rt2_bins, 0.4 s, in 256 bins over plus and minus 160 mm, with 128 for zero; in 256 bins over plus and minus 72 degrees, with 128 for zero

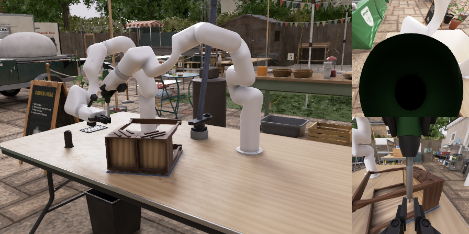R 479 -221 179, 0 99 -13, 100 0 0, 13. L 479 -187 314, -7 -77 -63, -100 9 0, 29. Camera 1466 958 544, -77 -59 -23, -60 80 -3

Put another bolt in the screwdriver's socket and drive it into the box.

0 116 77 124 117 129 128 222 126 162 140 128 128 130 255
